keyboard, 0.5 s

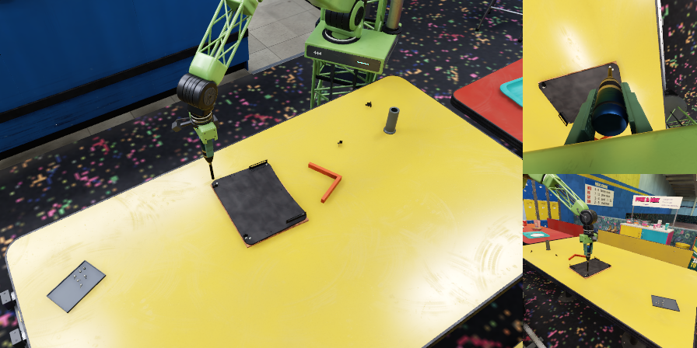R -205 1023 1048, 1 100 0, -45 0 89, 36. Base. Camera 1971, -2 73 68, 100 3 0

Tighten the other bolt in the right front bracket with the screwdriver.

> d2 f4 j1 x36
